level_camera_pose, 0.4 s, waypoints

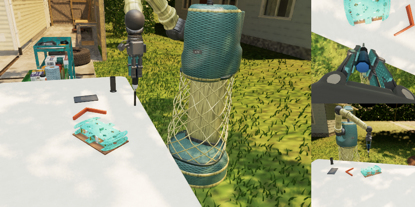R -87 307 1059, 0 100 1, -41 0 91, 26. Base. Camera 599, 1 40 92, 100 -3 0
R478577515500600501459500591026 B500500500

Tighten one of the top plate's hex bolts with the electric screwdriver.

R465576525500600500466500594000 B500500519
